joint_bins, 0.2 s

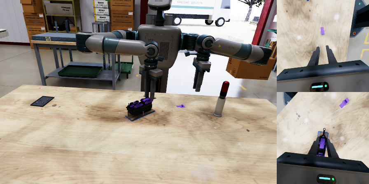R joints 95 25 -93 112 -84 86 -46, 517 -46 92, -3 3 -100, 73 68 0, 32. L joints 87 49 -74 132 97 -101 0, 448 221 127, 0 0 -100, -99 -12 0, 29. Torso joints 572. Base. Camera 1369 -67 527, -90 -4 -44, -7 100 4

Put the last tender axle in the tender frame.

128 128 128 127 129 128 127 63 125 123 125 128 123 130 132 57 128 128 128 128
